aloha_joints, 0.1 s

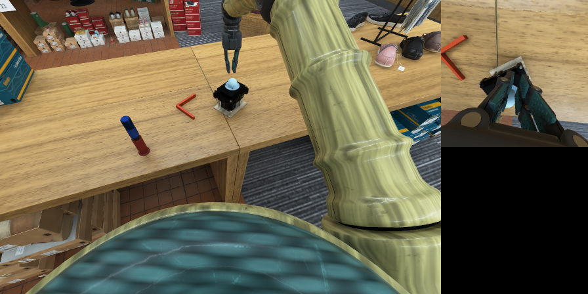R joints 117 -14 3 50 5 -76 3, 941 -1 176, -17 -3 -99, 17 -99 0, 14. Torso joints 576. Base. Camera 124 4 655, 59 3 -81, 6 -100 0
[2.046, -0.245, 0.051, 0.870, 0.080, -1.330, 0.045, 0.13, 0.576, 0.000, 0.000, 0.000]

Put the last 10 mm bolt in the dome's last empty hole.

[2.078, -0.242, 0.056, 0.855, 0.081, -1.378, 0.045, 0.13, 0.576, 0.000, 0.000, 0.000]
